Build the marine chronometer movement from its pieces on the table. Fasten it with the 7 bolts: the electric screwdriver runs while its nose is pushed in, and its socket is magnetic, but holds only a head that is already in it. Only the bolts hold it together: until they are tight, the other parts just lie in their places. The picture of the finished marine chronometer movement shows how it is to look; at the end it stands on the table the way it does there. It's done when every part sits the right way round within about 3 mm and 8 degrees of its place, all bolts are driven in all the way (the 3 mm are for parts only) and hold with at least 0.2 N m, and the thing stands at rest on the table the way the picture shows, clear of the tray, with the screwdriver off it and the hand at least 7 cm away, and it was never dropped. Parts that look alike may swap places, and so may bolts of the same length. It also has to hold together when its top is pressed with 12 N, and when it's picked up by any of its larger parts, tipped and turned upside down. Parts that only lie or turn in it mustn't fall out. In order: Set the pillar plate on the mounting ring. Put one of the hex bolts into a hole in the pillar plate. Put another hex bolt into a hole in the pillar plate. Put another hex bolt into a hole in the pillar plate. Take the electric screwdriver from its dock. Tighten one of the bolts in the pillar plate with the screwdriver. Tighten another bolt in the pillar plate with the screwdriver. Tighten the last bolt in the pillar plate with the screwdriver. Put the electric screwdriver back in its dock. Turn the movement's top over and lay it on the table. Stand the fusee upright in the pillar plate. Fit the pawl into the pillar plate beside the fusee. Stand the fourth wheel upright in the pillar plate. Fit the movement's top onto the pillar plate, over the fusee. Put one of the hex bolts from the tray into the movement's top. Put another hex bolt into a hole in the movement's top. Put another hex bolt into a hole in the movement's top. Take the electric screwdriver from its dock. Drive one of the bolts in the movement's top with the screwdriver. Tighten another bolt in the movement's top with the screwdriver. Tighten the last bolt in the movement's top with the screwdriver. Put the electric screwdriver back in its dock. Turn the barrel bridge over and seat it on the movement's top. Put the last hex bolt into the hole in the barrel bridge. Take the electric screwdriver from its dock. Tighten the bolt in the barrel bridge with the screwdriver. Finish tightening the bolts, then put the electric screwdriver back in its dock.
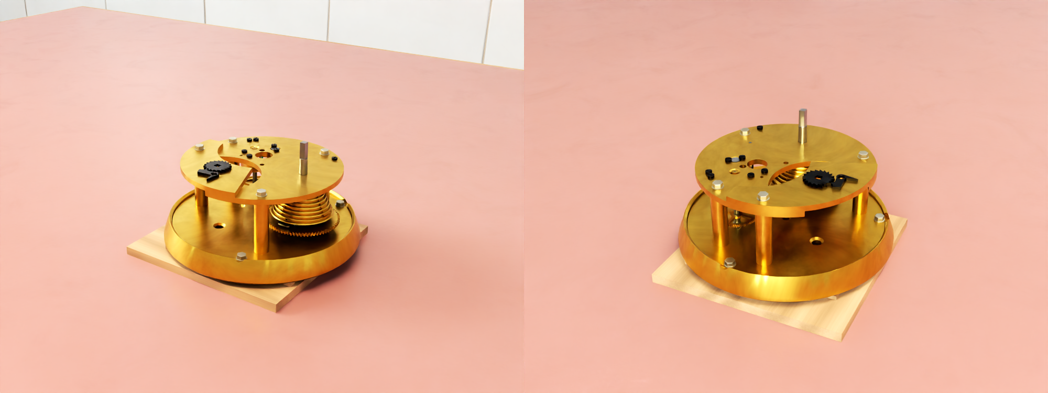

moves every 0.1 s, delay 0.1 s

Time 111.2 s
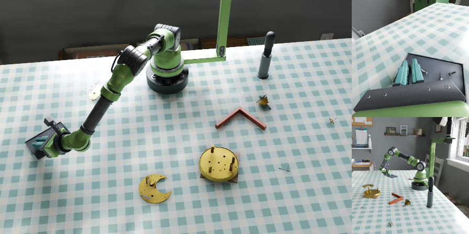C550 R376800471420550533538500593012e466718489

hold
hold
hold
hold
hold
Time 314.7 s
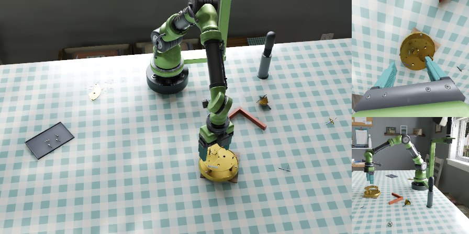C550 R530778447499600500586501552076e519689517

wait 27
R499498500500500499500
R499494500500501497500
R499490501500502494460
R498486501500504490460e489492506
R496484501500505487460
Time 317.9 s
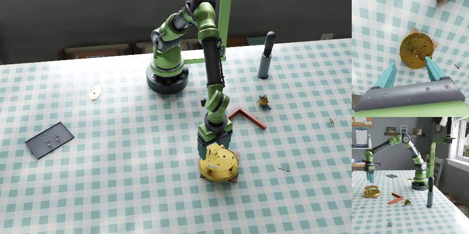C550 R529775447504600500586497550076e516687518

R495484501500505485460
R496486500501506483463
R496489500501506482500
R496492500501506483500
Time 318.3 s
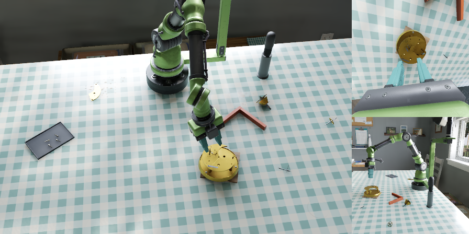C550 R528769448526597499587477543036e509684520

R496494501502506483500
R496497501503505482500
R496498501503505482500
R496500501503505483500
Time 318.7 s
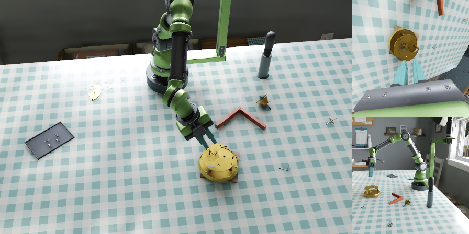C550 R526766448551586499581453535018e502683519

R497501501503505483500
R496503502504505483500
R495505502504504482500
R495506502504504482500
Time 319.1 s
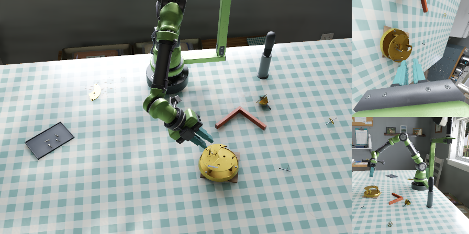C550 R524766448571571498569432526018e496684514

R495507501504504483500
R494508501505503483500
R494510502505503482500
R494513502505503482500e484522477
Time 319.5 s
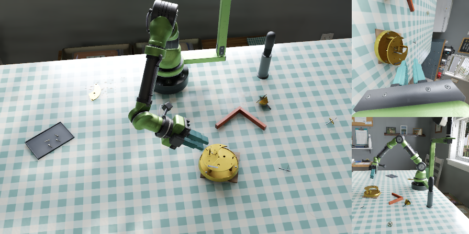C550 R522769449587550498549415517018e489690506

R494515502505502483500
R494518502505501483500
R493522501506501482500
R493524501506501484500
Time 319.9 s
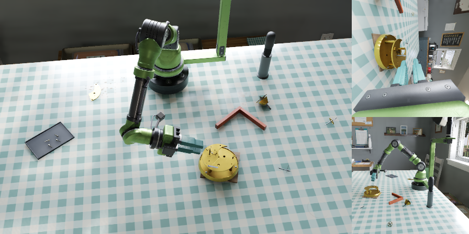C550 R519776450597525497525404509018e481701496

R494524502504501486500
R496521502503501489500
R497516501503500493500
R498510500502500496500
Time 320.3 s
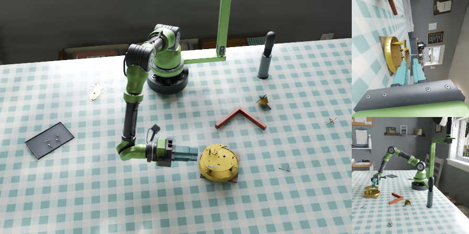C550 R516787450600502497502400501018e470718488

hold
hold
hold
hold
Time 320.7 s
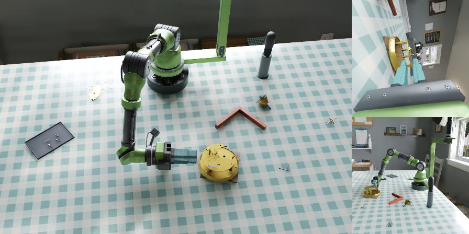C550 R516789450600500497500400500018e470720487

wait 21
R501500500
R503500500
R505500500
R506500500
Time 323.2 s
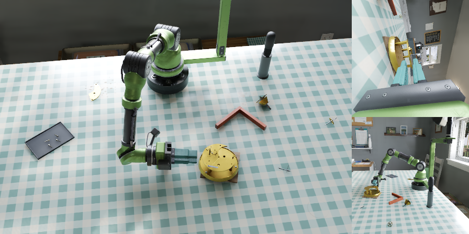C550 R517789450600500497500400500018e470720487

R508500500
R510500500
R510500500
R510500500
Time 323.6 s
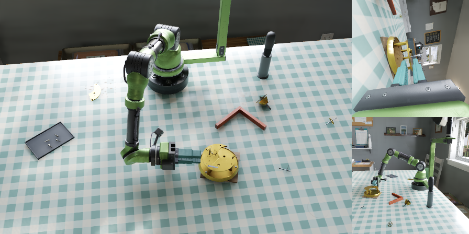C550 R520789450600500497500400500018e472719487

R509500499
R507501500
R505501500
R504500500
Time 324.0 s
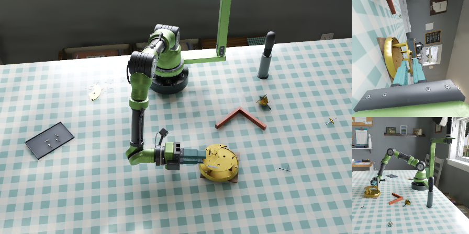C550 R524789450600500497500400500018e474719486

hold
hold
R500500500500500500482
hold
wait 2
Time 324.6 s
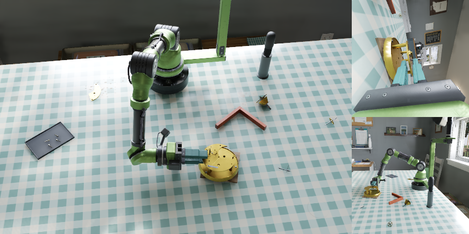C550 R525789450600500497500400500018e475719486

hold
hold
hold
hold
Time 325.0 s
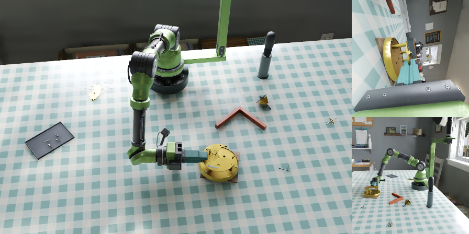C550 R525789450600500497500400500005e475719486

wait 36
R500500500
R499496500
R499490500e505491503
R500482499
R502476499
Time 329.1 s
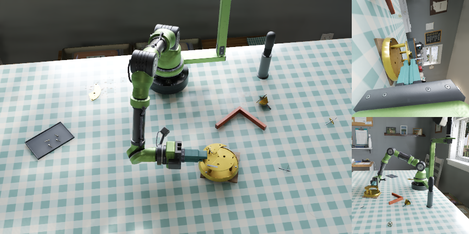C550 R525787450600501497501400500005e476717487

R501470499
R500468500
R499471501
R500477500
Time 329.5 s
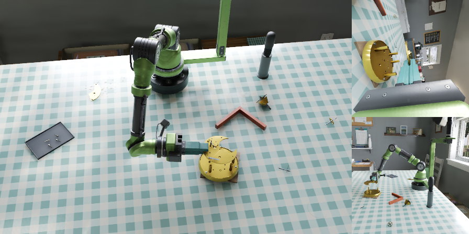C550 R525775450600501497501400500005e477708492

R500484500
R500490500501500499500
R500495500506500499500
R500498500513500499500
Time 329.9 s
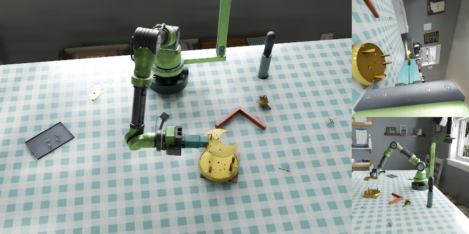C550 R525767450600500497500400498005e478703495

R500500500522500499500
R500500500531500498500
R501500500539500498500e515502496
R501499499544500498500
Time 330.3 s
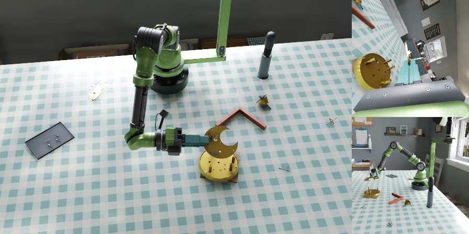C550 R525767450600500497499405467005e480703495

R501499500545500498500
R500499500546500498500
R500500500546500498500
R501500500546500498500e517504497
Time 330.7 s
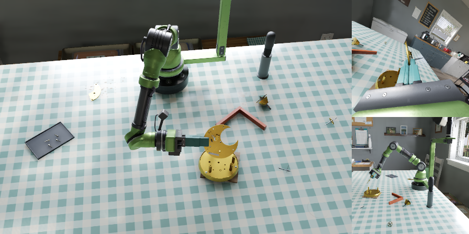C550 R525767450600500497498447415005e487704493

R501500500547500498500
R500500500547500498500
R500499500546501498500
R500499500546501498500e505501499
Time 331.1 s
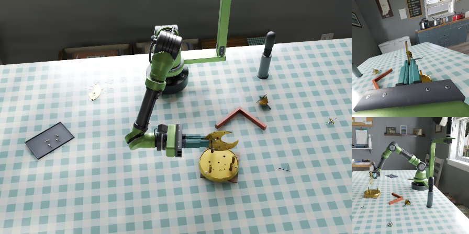C550 R525767450600500498498515401005e494706492

R500500500546500498500e499501500
R499500500546500498500e497500500
R500500500546500498500e498500500
R500499500545500498500
